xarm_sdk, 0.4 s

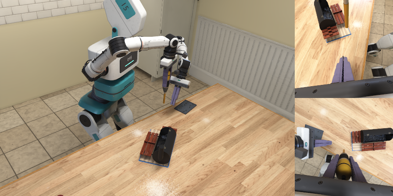R 424 -41 302, 0 -1 -100, 2 -100 1, 36. L 445 57 112, 1 -52 -85, -100 -3 0, 2. Base. Camera 935 -1310 1094, -37 75 -55, 88 48 6
right.set_servo_cartesian([423.7, -40.9, 301.5, 179.3, 0.1, 0.9])
right.set_gripper_position(240)
left.set_servo_cartesian([445.2, 56.5, 112.2, 179.8, -31.4, -88.1])
left.set_gripper_position(12)
base.move(0.0, 0.0, 0.0)

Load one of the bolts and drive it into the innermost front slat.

right.set_servo_cartesian([423.5, -21.1, 283.2, 179.8, 0.0, -0.1])
right.set_gripper_position(173)
left.set_servo_cartesian([435.1, 27.1, 119.5, 179.8, -48.4, -89.9])
left.set_gripper_position(3)
